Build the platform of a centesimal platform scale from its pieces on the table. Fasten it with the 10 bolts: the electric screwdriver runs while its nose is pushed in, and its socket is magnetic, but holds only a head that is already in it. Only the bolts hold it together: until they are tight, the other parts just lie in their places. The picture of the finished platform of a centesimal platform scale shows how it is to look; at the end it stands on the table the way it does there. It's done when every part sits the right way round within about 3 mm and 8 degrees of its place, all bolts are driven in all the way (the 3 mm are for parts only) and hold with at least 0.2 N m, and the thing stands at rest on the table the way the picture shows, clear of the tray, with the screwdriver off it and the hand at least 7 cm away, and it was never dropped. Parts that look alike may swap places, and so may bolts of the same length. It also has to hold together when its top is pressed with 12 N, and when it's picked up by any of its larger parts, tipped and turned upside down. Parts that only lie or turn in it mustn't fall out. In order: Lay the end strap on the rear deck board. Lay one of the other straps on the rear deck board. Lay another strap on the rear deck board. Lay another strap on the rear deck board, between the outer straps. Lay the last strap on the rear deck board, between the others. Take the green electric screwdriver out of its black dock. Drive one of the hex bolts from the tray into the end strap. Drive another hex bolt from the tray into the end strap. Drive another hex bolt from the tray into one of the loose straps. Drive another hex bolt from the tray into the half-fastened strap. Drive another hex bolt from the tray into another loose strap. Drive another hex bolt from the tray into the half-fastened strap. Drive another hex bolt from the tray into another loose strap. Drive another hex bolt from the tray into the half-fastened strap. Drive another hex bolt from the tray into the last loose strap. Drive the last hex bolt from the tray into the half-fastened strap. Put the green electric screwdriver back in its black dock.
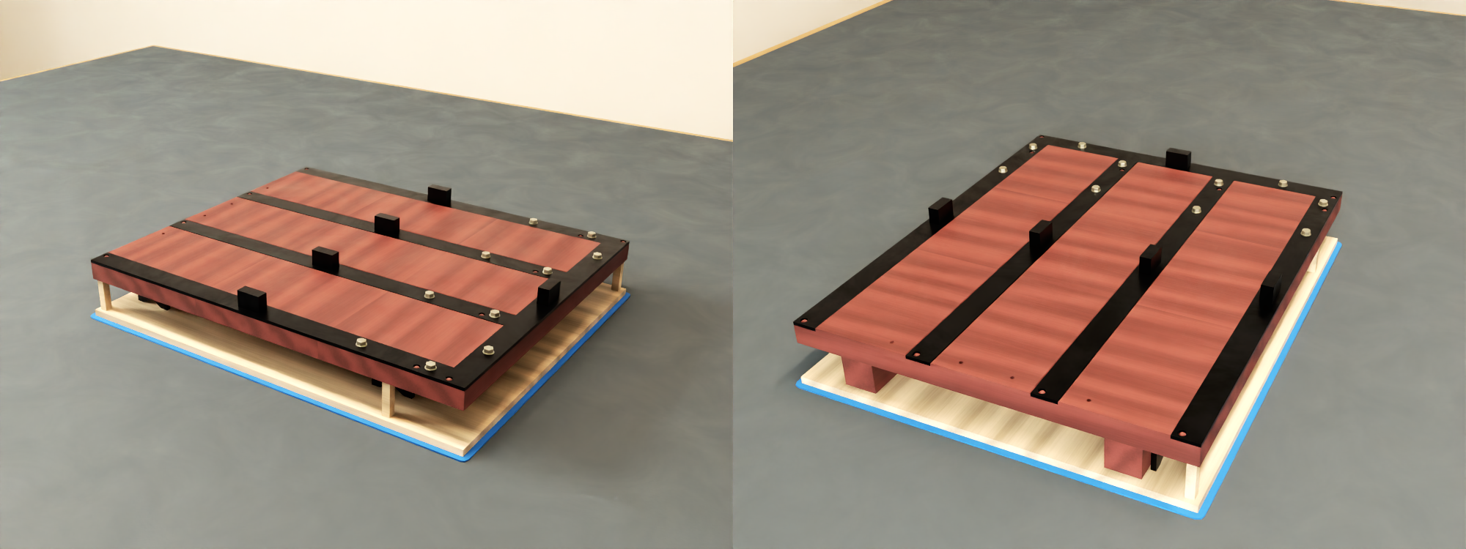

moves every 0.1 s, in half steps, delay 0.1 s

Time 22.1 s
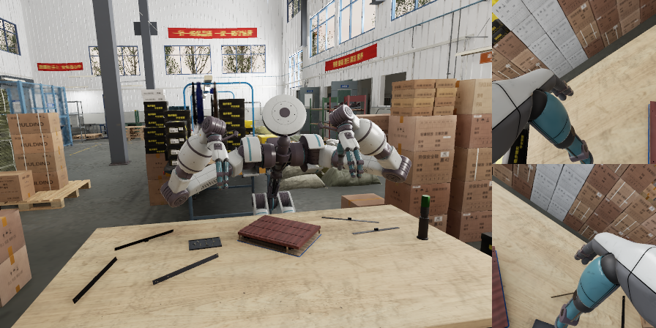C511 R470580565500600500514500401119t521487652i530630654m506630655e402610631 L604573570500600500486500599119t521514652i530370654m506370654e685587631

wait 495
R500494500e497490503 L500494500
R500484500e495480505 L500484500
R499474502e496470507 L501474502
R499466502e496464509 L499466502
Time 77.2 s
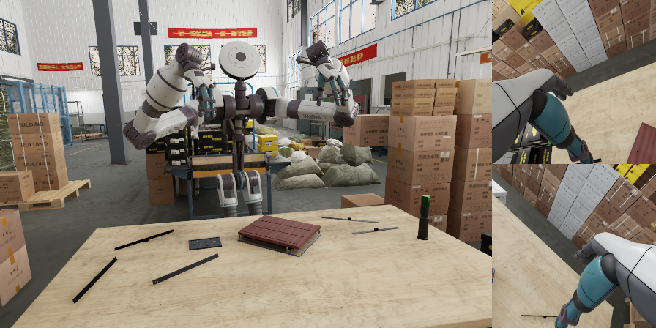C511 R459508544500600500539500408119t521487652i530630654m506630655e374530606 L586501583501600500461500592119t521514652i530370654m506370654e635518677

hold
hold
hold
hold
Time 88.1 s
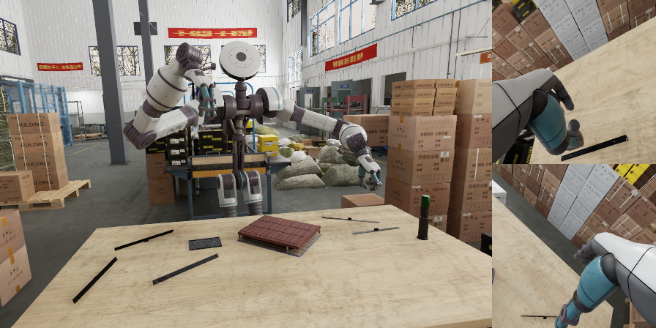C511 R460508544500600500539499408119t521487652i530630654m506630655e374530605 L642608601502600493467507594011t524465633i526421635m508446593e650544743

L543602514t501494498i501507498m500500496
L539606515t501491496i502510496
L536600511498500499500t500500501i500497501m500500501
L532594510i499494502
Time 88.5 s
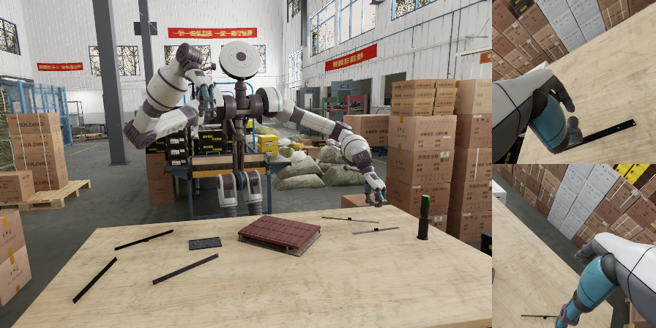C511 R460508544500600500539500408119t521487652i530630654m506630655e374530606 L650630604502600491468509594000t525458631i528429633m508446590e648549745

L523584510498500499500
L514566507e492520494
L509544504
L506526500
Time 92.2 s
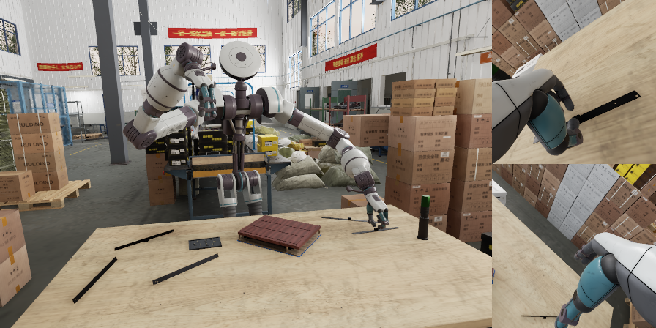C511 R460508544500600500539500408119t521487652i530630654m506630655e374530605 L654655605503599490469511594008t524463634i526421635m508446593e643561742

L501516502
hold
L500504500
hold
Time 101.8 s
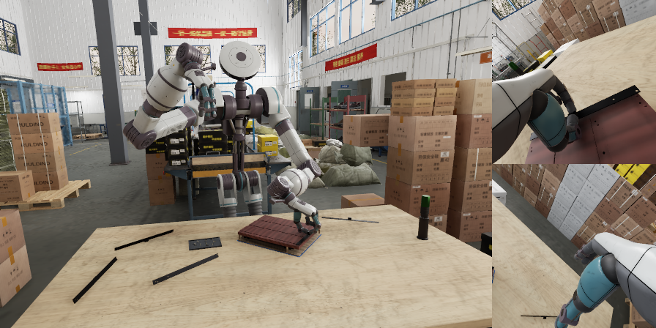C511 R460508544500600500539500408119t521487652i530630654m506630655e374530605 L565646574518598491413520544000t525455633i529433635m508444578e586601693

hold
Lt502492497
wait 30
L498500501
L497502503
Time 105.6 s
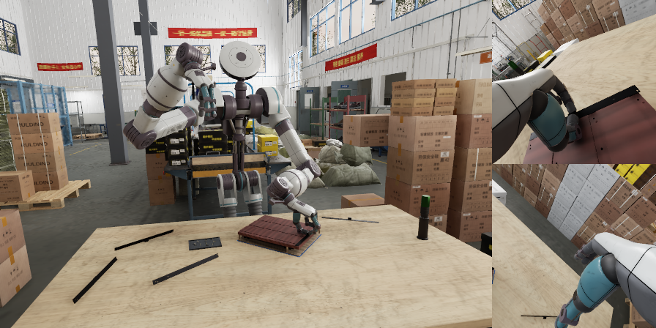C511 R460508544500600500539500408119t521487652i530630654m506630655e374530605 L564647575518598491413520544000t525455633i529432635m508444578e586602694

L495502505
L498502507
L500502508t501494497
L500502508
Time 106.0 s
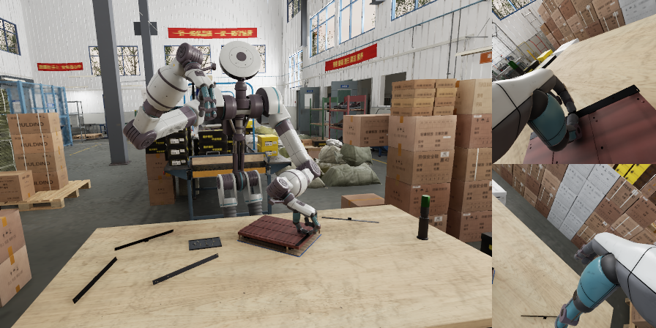C511 R460508544500600500539500408119t521487652i530630654m506630655e374530605 L564647575518598491413520544000t525454633i528431635m508444578e586602694

L500502506502500501500t501494498i501510494
L501502502503500505500
L501502502504500509500
L502502501506500509500
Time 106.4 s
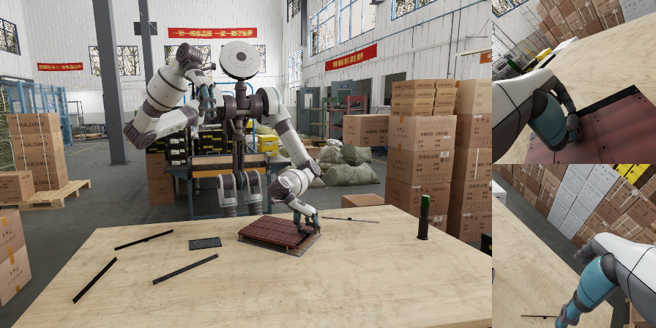C511 R460508544500600500539500408119t521487652i530630654m506630655e374530605 L565647575516598493412518544000t525454633i528431635m508444578e586602694

L502502501506500507500
L502502501503500505500
L500502500503500503500
hold
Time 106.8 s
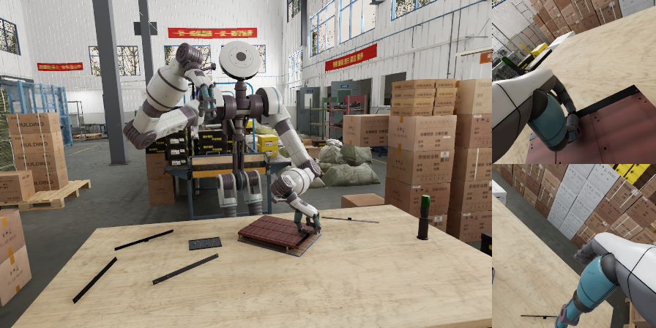C511 R459508544500600500539500408119t521487652i530630654m506630655e374530606 L565647575512599496412512545000t525455633i528432635m508444578e586601694

L500502500
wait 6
Li502509495
Lt501497499i501504498
Lt500501500i499500500
Li499499500
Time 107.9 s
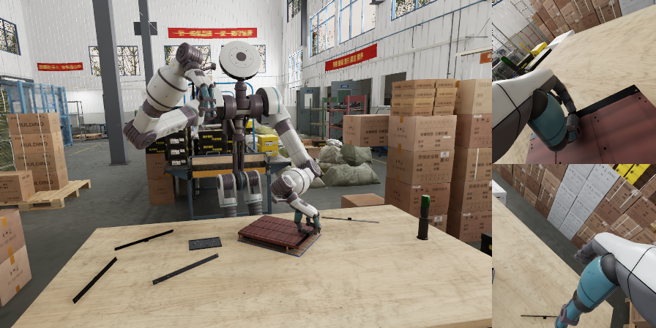C511 R460508544500600500539500408119t521487652i530630654m506630655e374530605 L565647575511599497412511545000t525455633i528432635m508444578e586601694

Lt500501500
Lt500501500i500499500
Lt500503500i500498499
Lt500507501i500493500m500501502
Lt500510501i499490499m500501507
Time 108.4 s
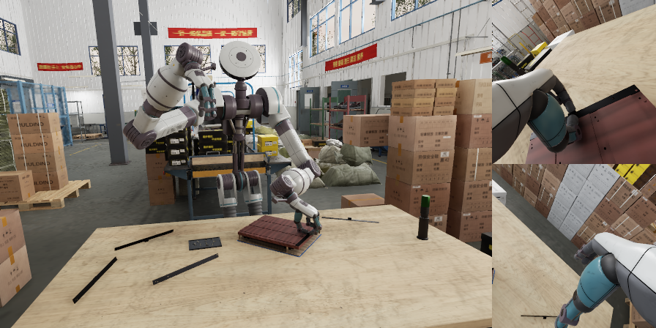C511 R460508544500600500539500408119t521487652i530630654m506630655e374530605 L565647575511599497411511545000t525457633i527429635m508444578e586601694

Lt500509501i499493500
Lt499508501i499497500m500500507
Lm500500507
Lm500500506
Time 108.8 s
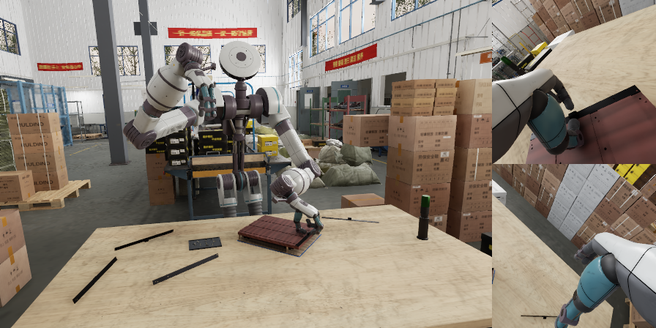C511 R460508544500600500539500408119t521487652i530630654m506630655e374530605 L565647575511599496411511545012t524465633i526421635m508445587e586601694

Lt500502500m500501505
Lm500500502
Lt500501500m500500501
Lm500500501
Lt500500501
Lt500499501
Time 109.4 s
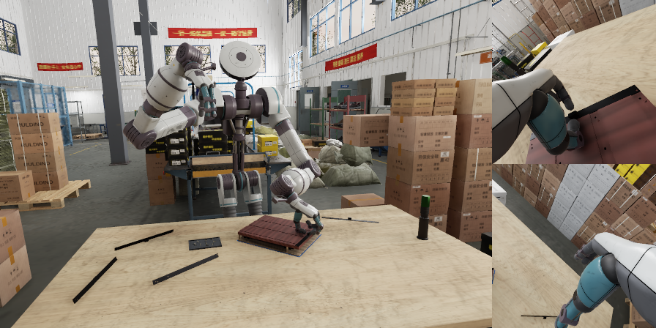C511 R460508544500600500539500408119t521487652i530630654m506630655e374530605 L565647575511599497411511545012t524465632i526421635m508446593e586601694

hold
Lt500499501
Lt500500502
Lt500500502
hold
Lt500500501
L502500499500500500500
L502494499t500500501
L502486499
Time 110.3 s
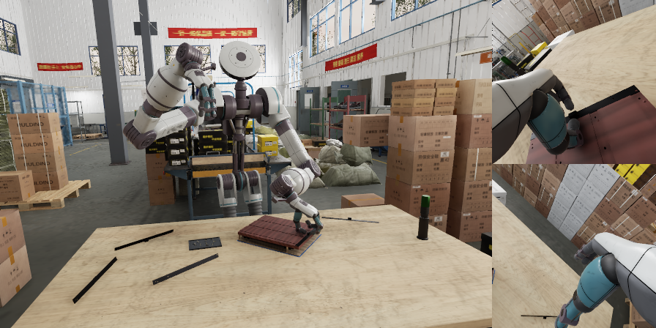C511 R459508544500600500539500408119t521487652i530630654m506630655e374530605 L565647575511599497411511545010t524464634i526421635m508446593e586601694

L500476500t500499499
L500474500t500498499
L500476500
L500482500
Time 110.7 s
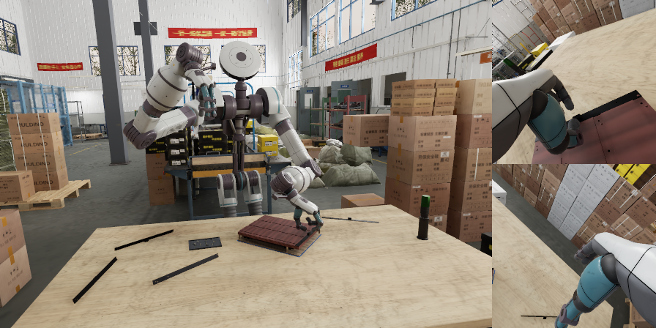C511 R460508544500600500539499408119t521487652i530630654m506630655e374530605 L565643575511599496411511545010t524463634i526421635m508446593e587601693

L500488500
hold
hold
hold
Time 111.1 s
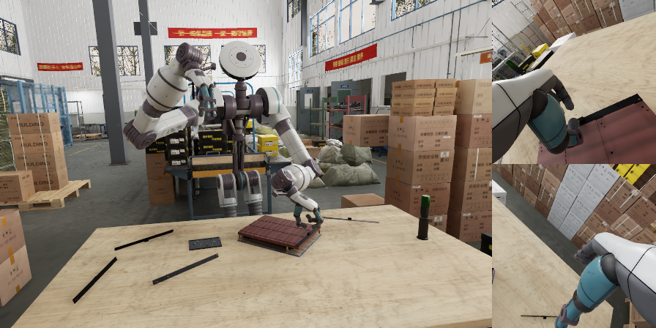C511 R460508544500600500539500408119t521487652i530630654m506630655e374530605 L565640575511599496411511545009t524462634i526421635m508446593e587600693

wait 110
L500498500
L502488501
L505476505
L522462519500510500500e540488520
L541456537500522500500
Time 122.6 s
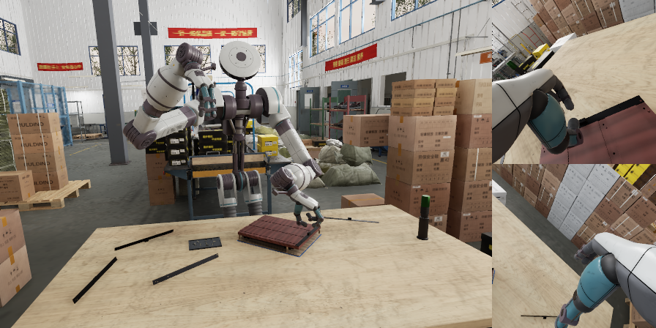C511 R460508544500600500539500408119t521487652i530630654m506630655e374530605 L565638576511599496412511545009t524462634i526421635m508446593e588600693

L563458558500532500500
L575468573501540502500e612468605
L583478582499544502500
L583486582499546502500
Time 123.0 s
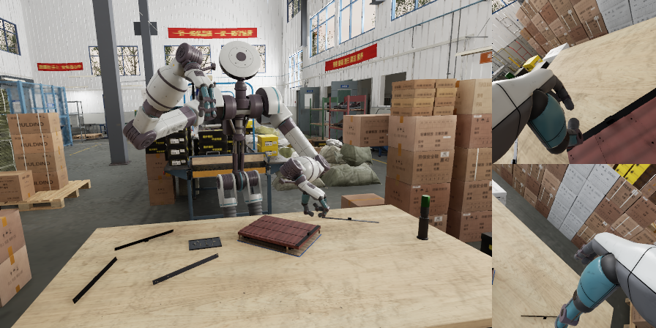C511 R460508544500600500539500408119t521487652i530630654m506630655e374530605 L577629586510599494423512563009t524462634i526421635m508446593e606595707

L583496580501546504500e609428631
L585502579501544504500
L585508579499544502500
L585510579499544502500e581392621
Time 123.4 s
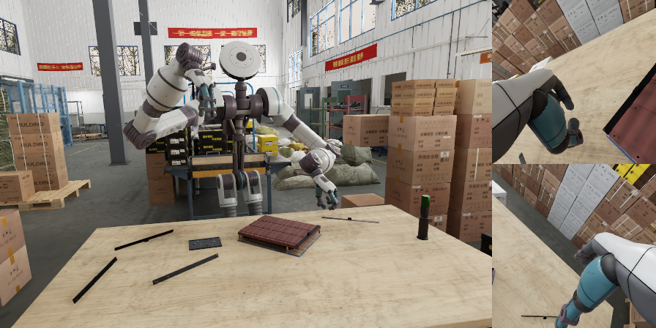C511 R460508544501600500539499408119t521487652i530630654m506630655e374530606 L594628603507599491448511585009t524462634i526421635m508446593e628581734

L586514583501546504500
L584514584501546504500
L584520584499546504500
L585524579499544504500
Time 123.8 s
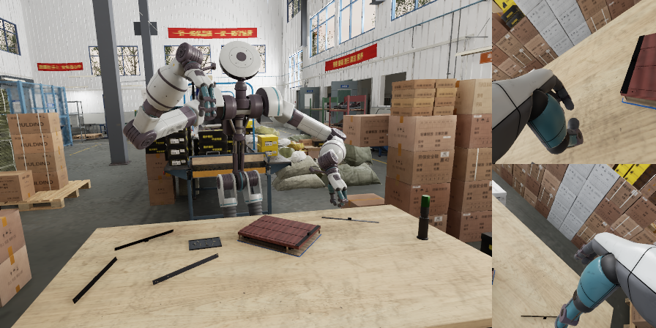C511 R460508544500600500539499408119t521487652i530630654m506630655e374530606 L611631620504599490478511597009t524462634i526421635m508446593e643558757

L577528567501540504500
L566532553501532504500
L555534545501528504500e517442508
L547538539501526502500
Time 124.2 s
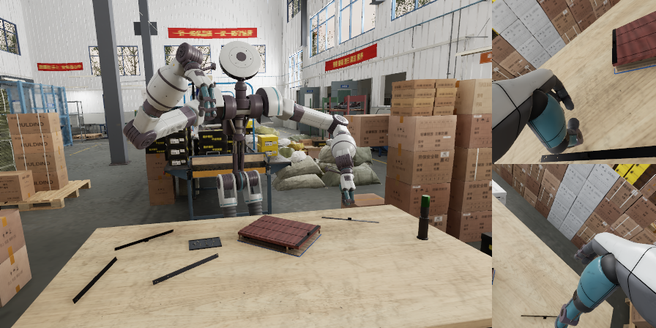C511 R460508544500600500539499408119t521487652i530630654m506630655e374530606 L626636634500599490507510599009t524462634i526421635m508446593e649539768

L540544533499522502500
L526546526501516502500
L515538517500508500500
L504524507
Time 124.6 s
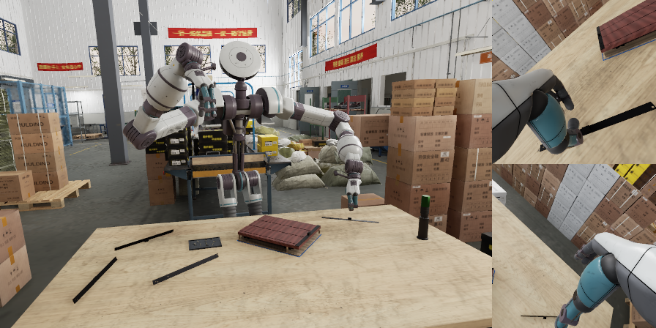C511 R460508544500600500539500408119t521487652i530630654m506630655e374530605 L633644641497599490521511597009t524462634i526421635m508446593e651534767

L501512504
L500502500
hold
hold
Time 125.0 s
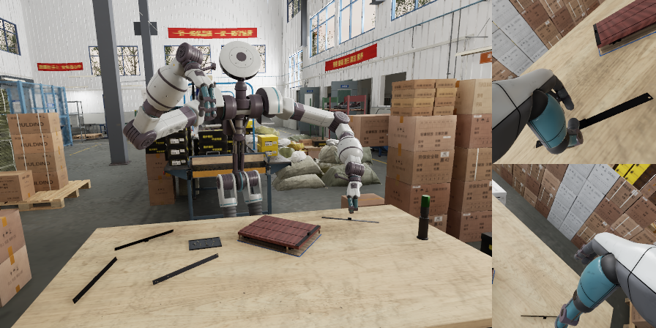C511 R460508544500600500539500408119t521487652i530630654m506630655e374530605 L634648642497599490524511597009t524462634i526421635m508446593e650536767

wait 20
L500504500
L500514500
L501524498501500502500
L501528498
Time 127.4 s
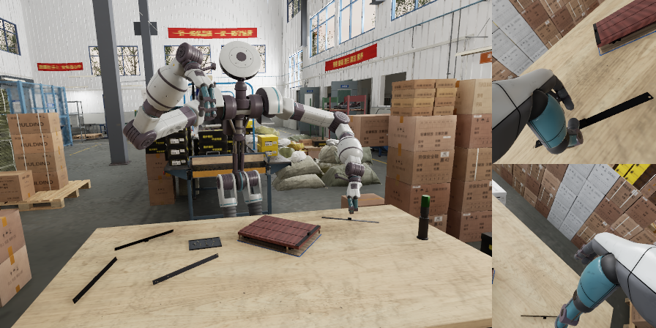C511 R460508544500600500539500408119t521487652i530630654m506630655e374530605 L634650642497599490524511597009t524462634i526421635m508446593e650536767

L500526500
L498524501
L501522502
L501520502
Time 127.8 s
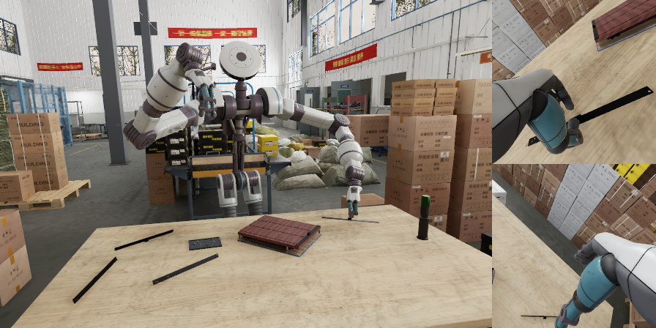C511 R460508544500600500539500408119t521487652i530630654m506630655e374530605 L634655642496599490524511597009t524462634i526421635m508446593e649540765

L501516502
L500510500
Le501496496
hold
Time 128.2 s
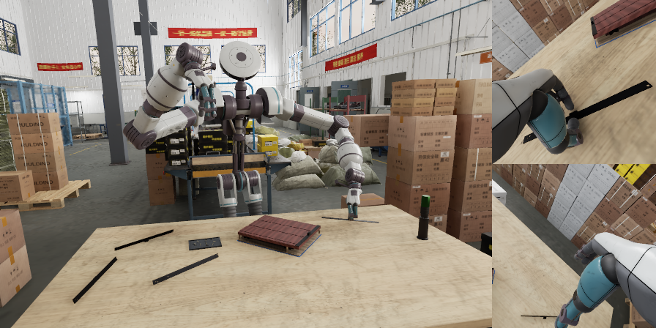C511 R460508544500600500539500408119t521487652i530630654m506630655e374530605 L634658642496599490524511597009t524462634i526421635m508446593e649542764

Lt500499500i500502501
Lt500496500i501504501
Li501505500
Lt500496500i501506500
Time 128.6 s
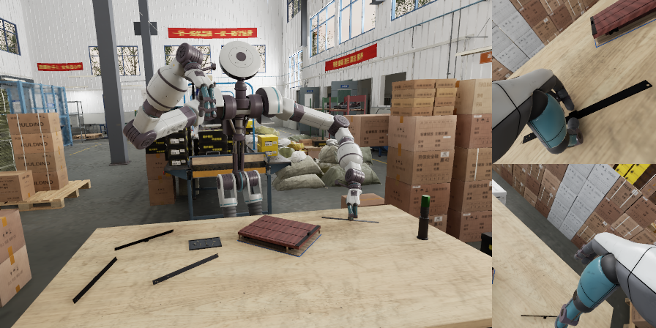C511 R460508544500600500539500408119t521487652i530630654m506630655e374530606 L634659642496599490524511597007t524461634i526422636m508446593e649541764

Lt500497500i500506500
Lt500502500i500505500
Li501505500
Lt500500499i500501499
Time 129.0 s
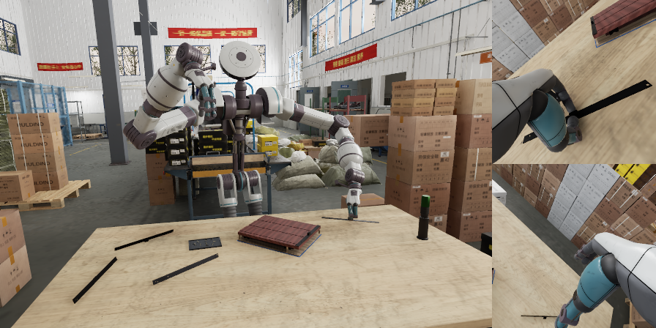C511 R460508544500600500539500408119t521487652i530630654m506630655e374530606 L634658642496599490524511597000t524458634i527429636m508446593e649541764

Lt500495498i500503498m500500499
Lt501492497i501506496m500501496
Lt501491496i502508496
Lm500500496
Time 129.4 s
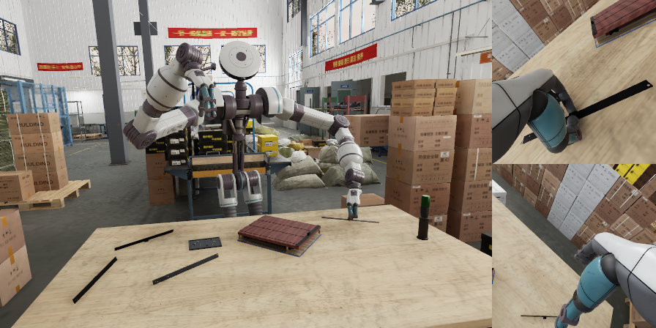C511 R460508544500600500539500408119t521487652i530630654m506630655e374530606 L634659642496599490524511597000t524457632i527432635m509446592e649541764

L500498500t501492497i501507497m500500496
Lm500500496
Lm500500496
Lt501491497i501508496m500500496
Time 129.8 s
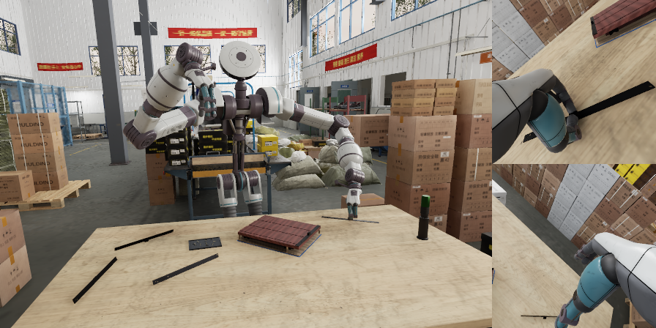C511 R460508544500600500539500408119t521487652i530630654m506630655e374530606 L634658642496599490524511597000t524456632i528433635m509446586e649541764

Lm500500496
Lm500500496
Lm500499497
hold
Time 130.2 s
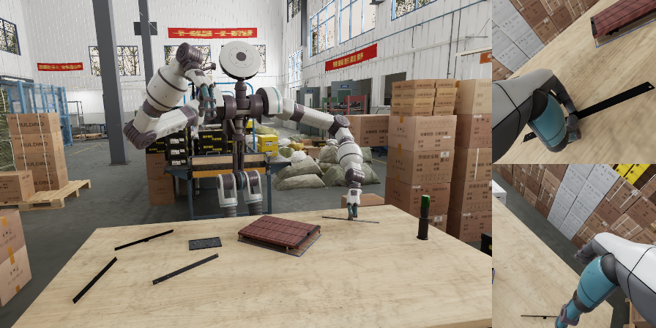C511 R460508544500600500539500408119t521487652i530630654m506630655e374530606 L634658642496599490524511597000t524455633i527432635m509446582e649541764

Lm500498498
L500498500i502509495
L498486501
L494468500
L482448494500502500500
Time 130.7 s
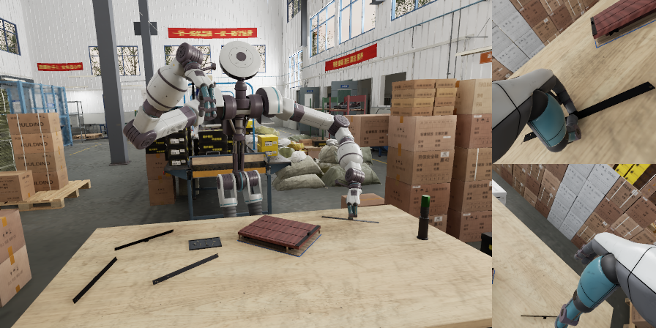C511 R460508544500600500539500408119t521487652i530630654m506630655e374530606 L634657642496599490524511597000t524455633i528432635m509444579e649540764

L464436491502504499500
L440432485503506497500
L420436478505506497500
L406444473505508497500
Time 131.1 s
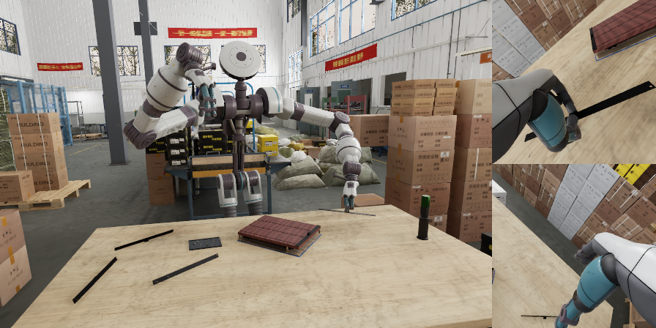C511 R460508544500600500539500408119t521487652i530630654m506630655e374530606 L627645640497600491526509596000t524455633i528432635m509444578e650535766

L400454472505508497500
L394464474505508497500
L394472474505508497500t502492496
L393480472505510497500
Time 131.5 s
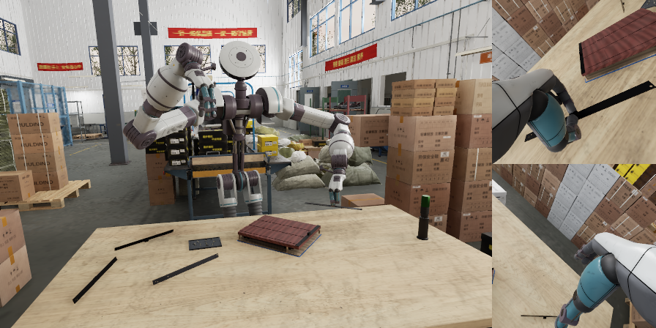C511 R460508544500600500539500408119t521487652i530630654m506630655e374530606 L606635635500600495531505595000t524455633i528432635m509444578e650539762

L391486471505510497500e489548443
L389490469503508497500
L389492469505508497500
L386498468505510495500
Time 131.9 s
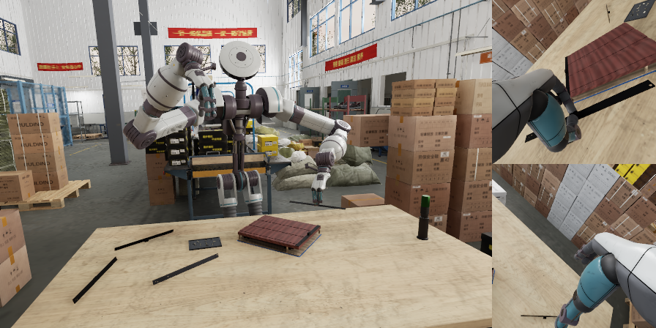C511 R460508544500600500539500408119t521487652i530630654m506630655e374530606 L584632629502600498537501593000t524455633i528433635m509444578e647550750

L388504467505510495500
L395518472505510495500e463562421
L409528474503508495500
L431536481503506497500
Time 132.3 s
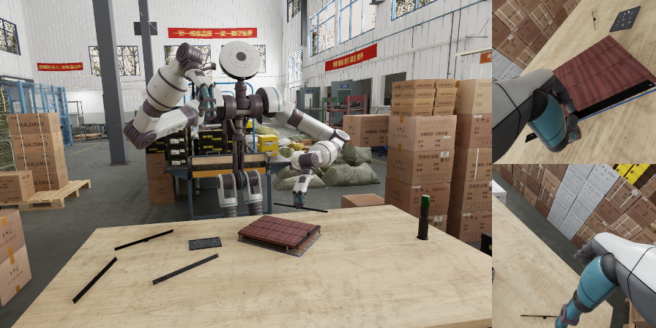C511 R460508544500600500539500408119t521487652i530630654m506630655e374530606 L561633623506600502544496590000t524455633i528433635m509444578e640564734

L454538489501504498500
L476532496
L490522501
L498510501
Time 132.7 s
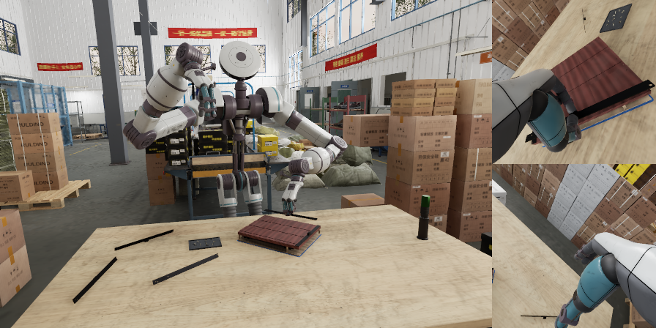C511 R460508544500600500539500408119t521487652i530630654m506630655e374530605 L550641620508600503546493588000t524455633i528433635m509444578e634572726

hold
hold
L500500500
hold
hold
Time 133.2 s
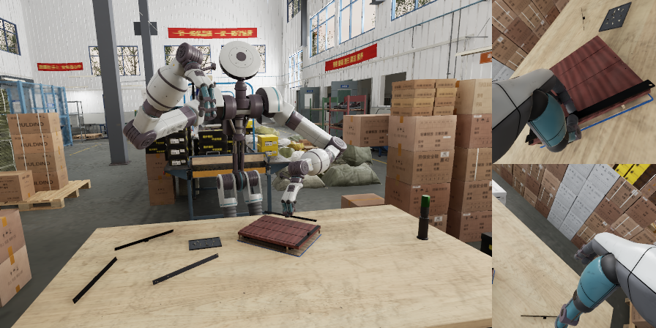C511 R460508544500600500539500408119t521487652i530630654m506630655e374530606 L550642620508600503546494588000t524455633i528433635m509444578e633573726

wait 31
L500506500
L499514498502500501500
L499518498
L499514498
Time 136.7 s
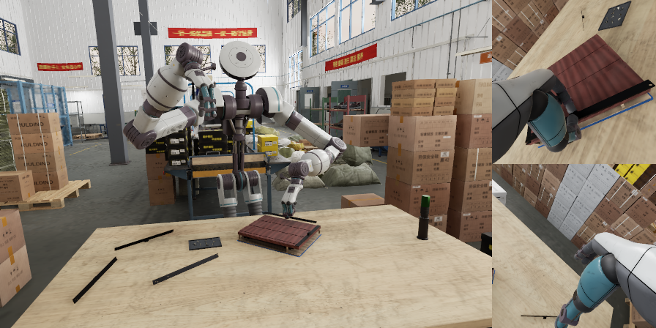C511 R460508544500600500539500408119t521487652i530630654m506630655e374530606 L549644620507600504546493588000t524455633i528433635m509444578e633573726

L500512500
L500510500
L500506500t502492496
hold
